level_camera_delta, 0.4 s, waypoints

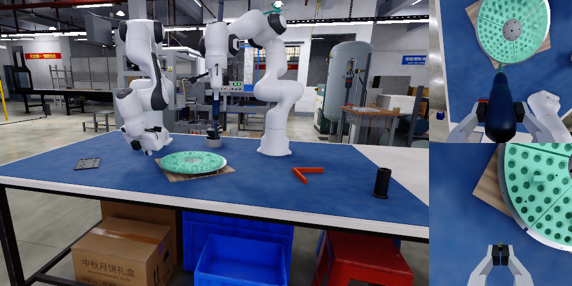R -293 309 1044, 20 94 29, 83 0 -56, 2. L 7 62 1024, 1 100 0, -4 0 100, 36. Camera 380, 0 24 97, 100 -1 0

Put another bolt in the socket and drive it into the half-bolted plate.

R487493488523521481498 L500499500500500500490
